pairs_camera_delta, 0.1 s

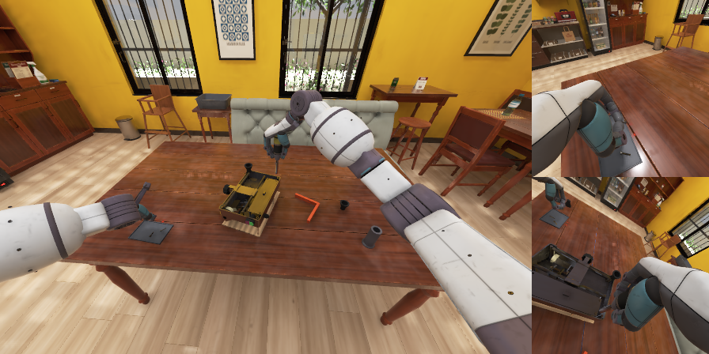R 49 -101 782, 10 75 66, -86 -26 43, 22, tips 21 31 152, 33 75 153, 8 73 154. L -484 166 735, 16 45 88, 96 13 -24, 0, tips 25 -48 133, 28 -66 135, 9 -56 79. Base. Head 0 38. Camera 662, 0 -79 -62

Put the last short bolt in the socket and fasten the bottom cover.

R: position x=+0 y=-1 z=-1 rotation rx=+0.0 ry=+0.1 rz=+0.0 grip=-15 thumb thumb_x=+3 thumb_y=+21 thumb_z=-6 index index_x=-2 index_y=-13 index_z=-5 middle middle_x=+0 middle_y=-5 middle_z=-2 | L: position x=+12 y=-14 z=+1 rotation rx=+2.3 ry=+8.4 rz=+3.0 thumb thumb_x=+1 thumb_y=-5 thumb_z=-2 index index_x=+1 index_y=+4 index_z=-2 middle middle_x=+0 middle_y=+0 middle_z=+0 | base forward=+0 left=+0 turn_left=+0.0 | head pan=-0.1 tilt=+0.1
